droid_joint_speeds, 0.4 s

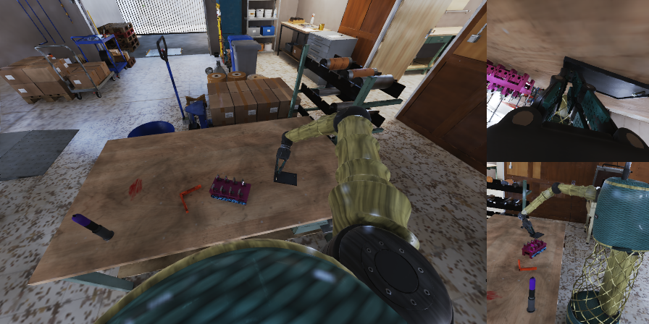R joints 89 53 36 62 -24 -85 -158, 628 -549 796, -49 59 -64, -71 -70 -10, 10. Torso joints 765. Base. Head -27 47. Camera 122 -38 1614, 61 -31 -73, -45 -89 0

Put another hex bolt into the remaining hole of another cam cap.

[0.00, 0.01, 0.00, 0.00, -0.01, 0.00, -0.01, 0.91, 0.000, 0.000, 0.000, 0.000, 0.00, 0.00]
